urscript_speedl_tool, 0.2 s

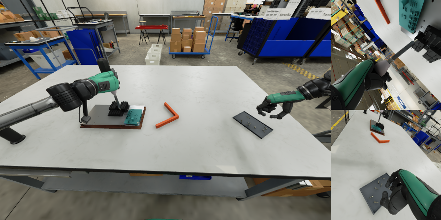R 453 368 339, -7 98 -17, -85 3 53, 4, tips 18 33 106, 18 61 108, 7 44 74, -10 40 66, -21 39 59. L -253 238 457, -38 13 92, -92 -17 -35, 0, tips 16 -62 116, 22 -47 118, 4 -32 116, -10 -37 74, -23 -36 71. Base. Head 2 29. Camera 434, 0 69 73, 100 1 0

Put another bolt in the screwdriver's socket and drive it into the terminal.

speedl(in_tool([-0.048, -0.077, 0.072, 0.04, -0.53, -0.26]), a=5) # right
rq_move(244) # right
set_thumb([0.000, 0.000, 0.000]) # right
set_index([0.000, 0.000, 0.000]) # right
set_middle([0.000, 0.000, 0.000]) # right
set_ring([0.000, 0.000, 0.000]) # right
set_little([0.000, 0.000, 0.000]) # right
speedl(in_tool([0.000, 0.000, 0.000, 0.00, 0.00, 0.00]), a=5) # left
rq_move(254) # left
set_thumb([0.000, 0.000, 0.000]) # left
set_index([0.000, 0.000, 0.000]) # left
set_middle([0.000, 0.000, 0.000]) # left
set_ring([0.000, 0.000, 0.000]) # left
set_little([0.000, 0.000, 0.000]) # left
set_base([0.000, 0.000, 0.00])
set_head([0.00, 0.00])
